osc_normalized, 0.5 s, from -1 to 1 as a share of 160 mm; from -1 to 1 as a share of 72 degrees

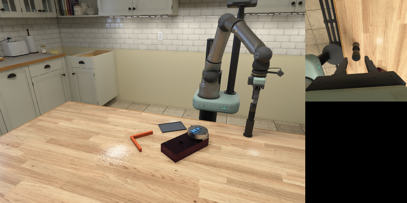R 441 254 215, 0 1 -100, 100 -1 0, 52. Base. Camera 1518 95 608, -87 -32 -38, -34 94 -2

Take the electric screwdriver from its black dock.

[0.000, 0.003, -0.176, 0.000, 0.000, 0.000, 0.05, 0.000, 0.000, 0.000]
